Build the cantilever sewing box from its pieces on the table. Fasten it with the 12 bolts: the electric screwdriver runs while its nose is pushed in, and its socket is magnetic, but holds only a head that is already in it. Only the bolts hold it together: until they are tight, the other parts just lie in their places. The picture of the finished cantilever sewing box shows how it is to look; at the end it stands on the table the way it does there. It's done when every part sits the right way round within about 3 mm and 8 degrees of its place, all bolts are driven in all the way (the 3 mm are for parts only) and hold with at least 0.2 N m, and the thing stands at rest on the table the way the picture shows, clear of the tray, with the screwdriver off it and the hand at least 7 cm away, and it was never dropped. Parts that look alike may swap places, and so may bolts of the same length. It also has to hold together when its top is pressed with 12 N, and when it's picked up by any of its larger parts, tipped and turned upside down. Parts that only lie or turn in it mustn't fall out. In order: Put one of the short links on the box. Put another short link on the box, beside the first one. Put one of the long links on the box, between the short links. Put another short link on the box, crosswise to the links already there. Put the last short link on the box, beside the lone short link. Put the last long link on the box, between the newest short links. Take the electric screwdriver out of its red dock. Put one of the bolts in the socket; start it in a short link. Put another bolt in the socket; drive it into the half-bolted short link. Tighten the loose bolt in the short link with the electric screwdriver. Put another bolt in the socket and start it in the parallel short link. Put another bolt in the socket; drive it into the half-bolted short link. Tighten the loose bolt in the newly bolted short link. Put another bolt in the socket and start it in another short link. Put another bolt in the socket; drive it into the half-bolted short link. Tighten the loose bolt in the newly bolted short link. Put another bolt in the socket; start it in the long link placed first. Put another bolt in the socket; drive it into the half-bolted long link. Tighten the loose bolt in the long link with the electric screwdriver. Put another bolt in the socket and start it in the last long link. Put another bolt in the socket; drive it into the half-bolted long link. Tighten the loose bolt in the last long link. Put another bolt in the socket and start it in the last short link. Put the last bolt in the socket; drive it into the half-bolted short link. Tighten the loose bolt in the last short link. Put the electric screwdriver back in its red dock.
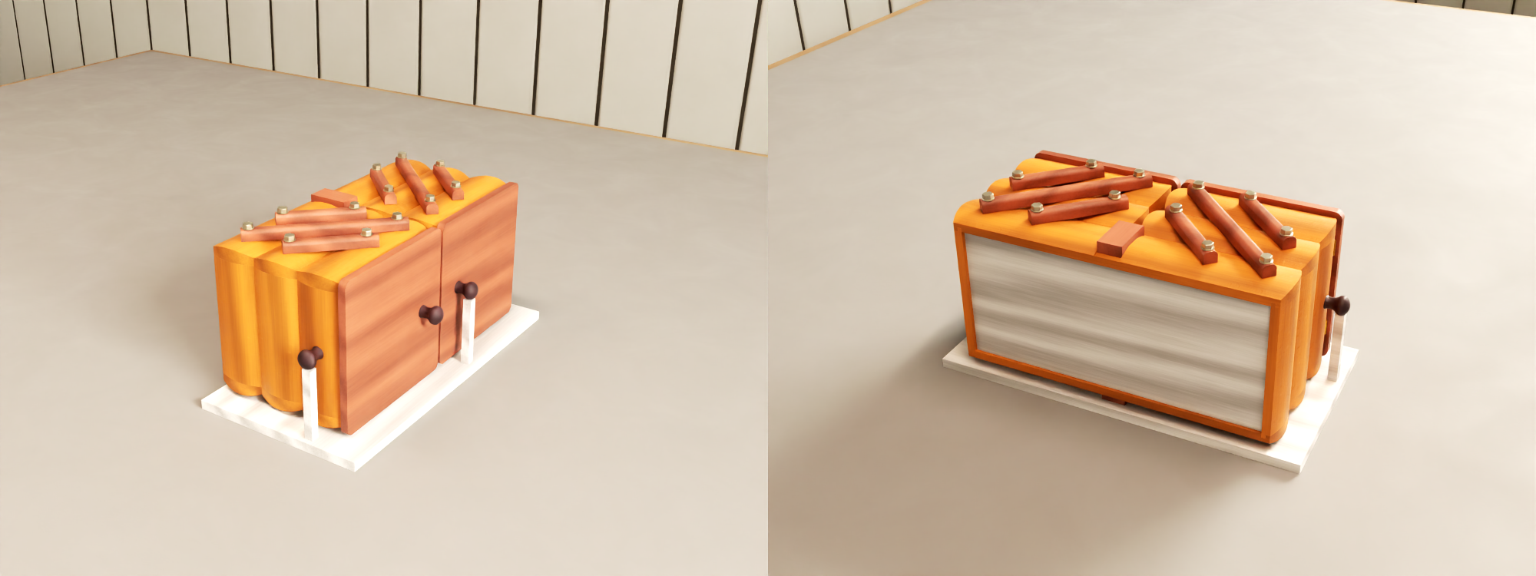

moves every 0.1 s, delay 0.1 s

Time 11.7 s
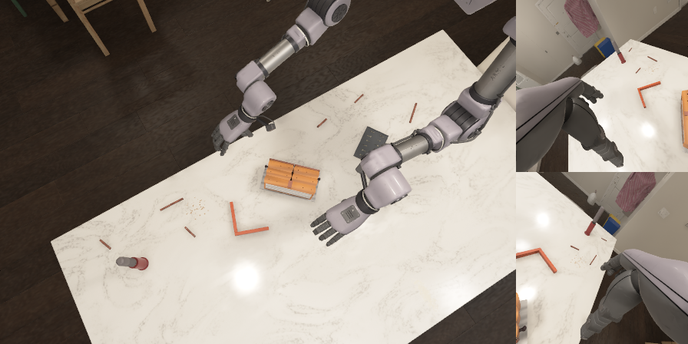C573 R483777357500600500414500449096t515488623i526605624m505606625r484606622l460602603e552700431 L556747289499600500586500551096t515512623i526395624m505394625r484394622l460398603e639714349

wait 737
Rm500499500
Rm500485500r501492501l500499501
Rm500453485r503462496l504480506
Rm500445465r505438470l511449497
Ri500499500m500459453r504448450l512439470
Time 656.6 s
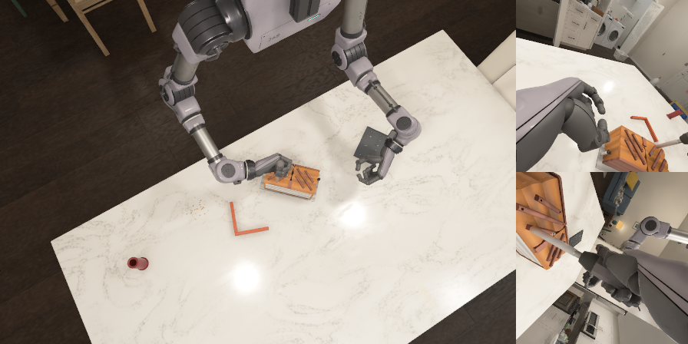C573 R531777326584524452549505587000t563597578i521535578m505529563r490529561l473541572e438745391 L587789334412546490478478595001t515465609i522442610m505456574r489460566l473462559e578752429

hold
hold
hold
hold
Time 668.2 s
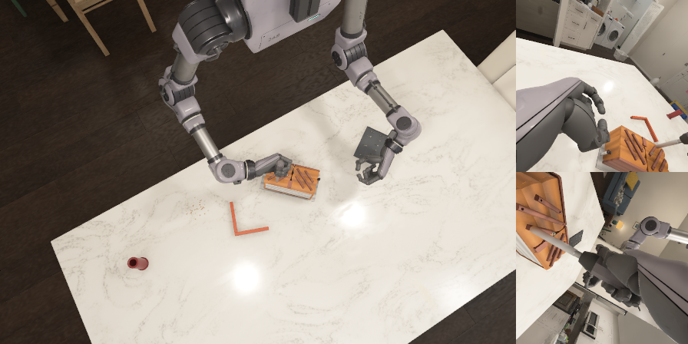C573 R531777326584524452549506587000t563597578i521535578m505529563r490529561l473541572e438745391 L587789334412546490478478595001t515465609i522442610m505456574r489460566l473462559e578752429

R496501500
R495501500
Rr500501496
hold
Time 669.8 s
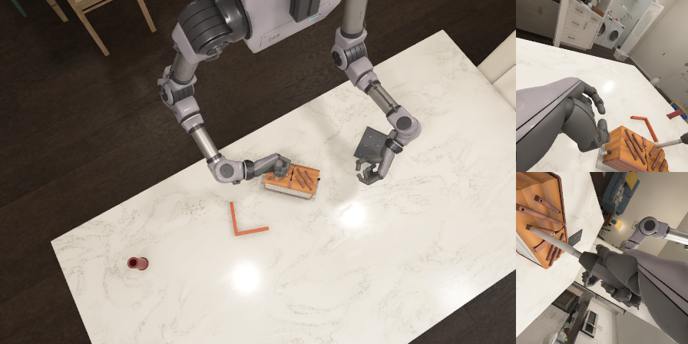C573 R531776326584523451549505587000t563597579i521535578m505529563r490529561l473540572e437745391 L587789334412546490478478595001t515465609i522442610m505456574r489460566l473462559e578752429

hold
hold
hold
hold
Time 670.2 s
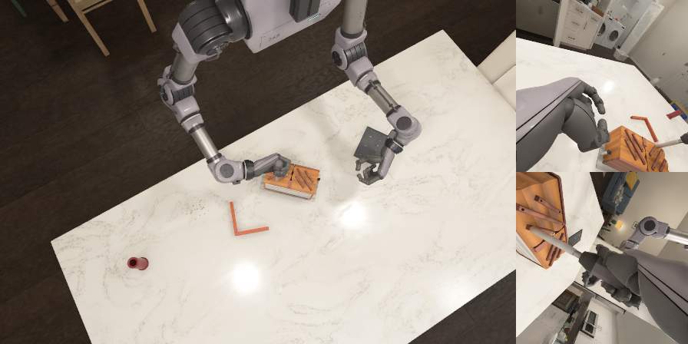C573 R531776326584523451549505587000t563597579i521535578m505529563r490529561l473540572e437745391 L587789334412546490478478595001t515465609i522442610m505456574r489460566l473462559e578752429

hold
hold
hold
hold
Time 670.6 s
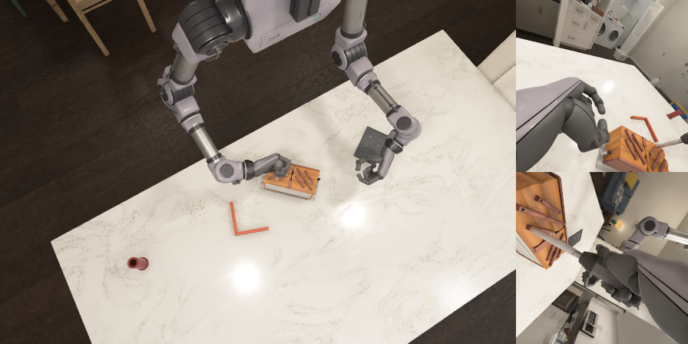C573 R531776326584523451549505587000t563597579i521535578m505529563r490529561l473540572e437745391 L587789334412546490478478595001t515465609i522442610m505456574r489460566l473462559e578752429

hold
hold
hold
hold
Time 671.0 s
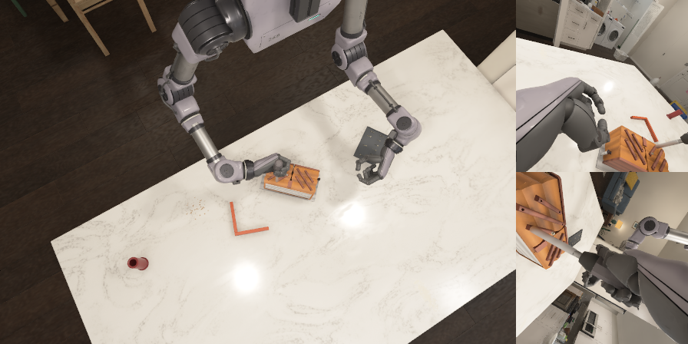C573 R531776326584523451549505587000t563597579i521535578m505529563r490529561l473540572e437745391 L587789334412546490478478595001t515465609i522442610m505456574r489460566l473462559e578752429

hold
hold
hold
hold
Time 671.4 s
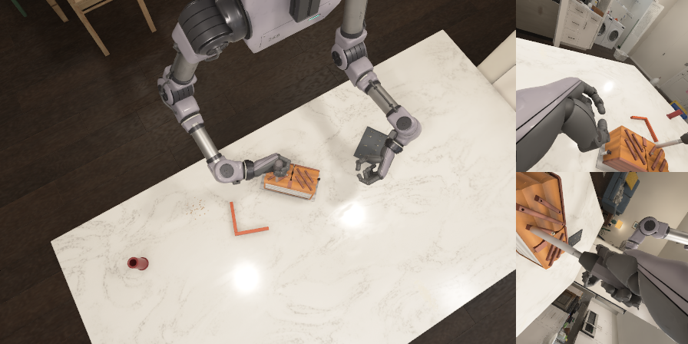C573 R531776326584523451549505587000t563597579i521535578m505529563r490529561l473540572e437745391 L587789334412546490478478595001t515465609i522442610m505456574r489460566l473462559e578752429

hold
hold
hold
hold
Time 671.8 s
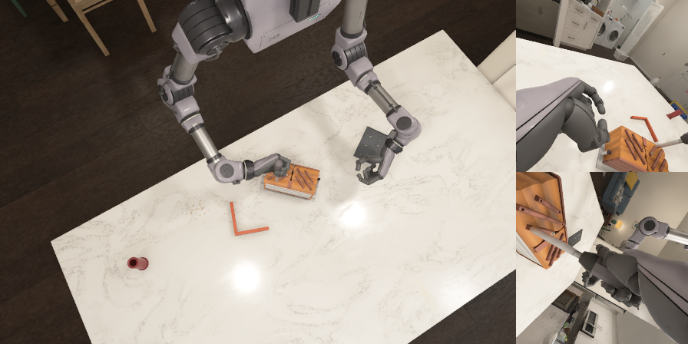C573 R531776326584523451549505587000t563597579i521535578m505529563r490529561l473540572e437745391 L587789334412546490478478595001t515465609i522442610m505456574r489460566l473462559e578752429

hold
hold
hold
hold
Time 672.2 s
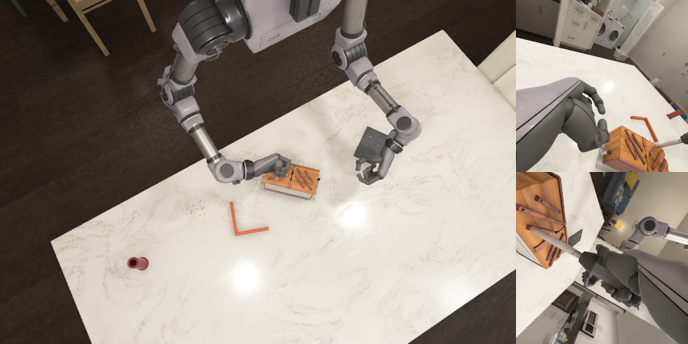C573 R531776326584523451549505587000t563597579i521535578m505529563r490529561l473540572e437745391 L587789334412546490478478595001t515465609i522442610m505456574r489460566l473462559e578752429

hold
hold
hold
hold
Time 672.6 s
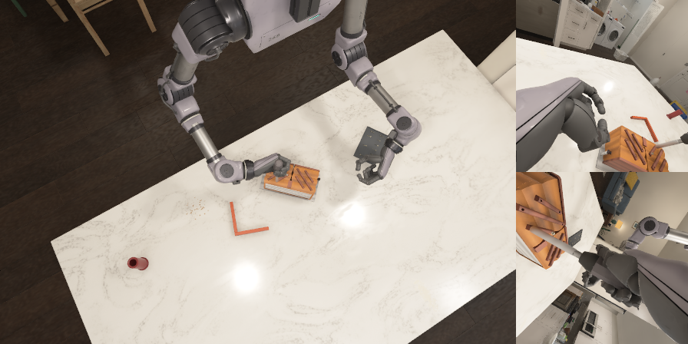C573 R531776326584523451549505587000t563597579i521535578m505529563r490529561l473540572e437745391 L587789334412546490478478595001t515465609i522442610m505456574r489460566l473462559e578752429

hold
hold
hold
hold
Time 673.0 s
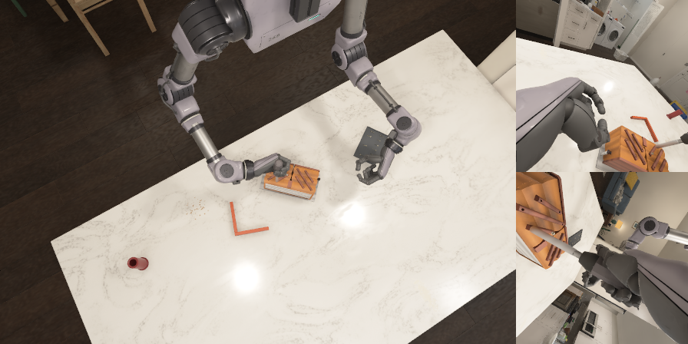C573 R531776326584523451549505587000t563597579i521535578m505529563r490529561l473540572e437745391 L587789334412546490478478595001t515465609i522442610m505456574r489460566l473462559e578752429

hold
hold
hold
hold
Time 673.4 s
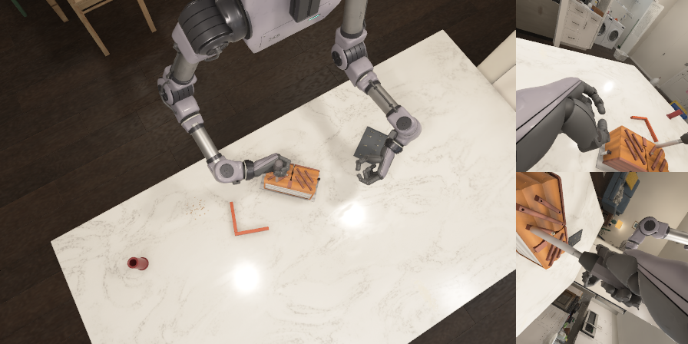C573 R531776326584523451549505587000t563597579i521535578m505529563r490529561l473540572e437745391 L587789334412546490478478595001t515465609i522442610m505456574r489460566l473462559e578752429

hold
hold
hold
hold
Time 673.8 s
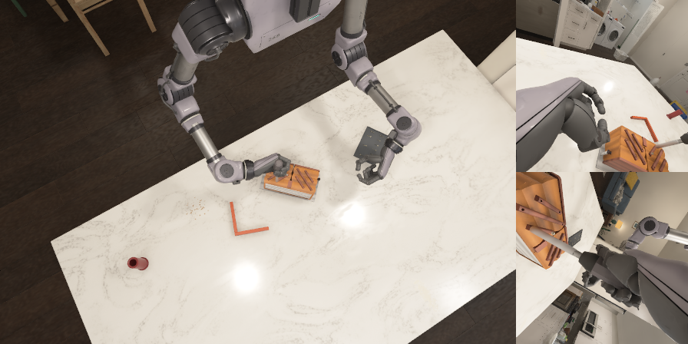C573 R531776326584523451549505587000t563597579i521535578m505529563r490529561l473540572e437745391 L587789334412546490478478595001t515465609i522442610m505456574r489460566l473462559e578752429

hold
hold
hold
hold
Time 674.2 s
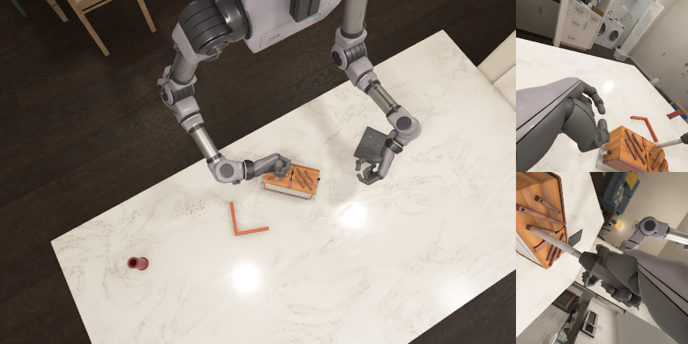C573 R531776326584523451549505587000t563597579i521535578m505529563r490529561l473540572e437745391 L587789334412546490478478595001t515465609i522442610m505456574r489460566l473462559e578752429

hold
hold
hold
hold
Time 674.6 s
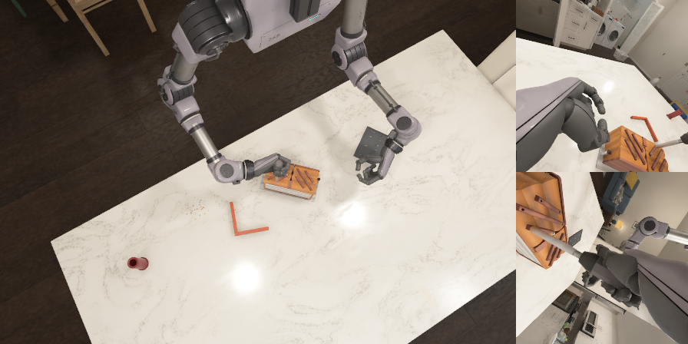C573 R531776326584523451549505587000t563597579i521535578m505529563r490529561l473540572e437745391 L587789334412546490478478595001t515465609i522442610m505456574r489460566l473462559e578752429

hold
hold
hold
hold
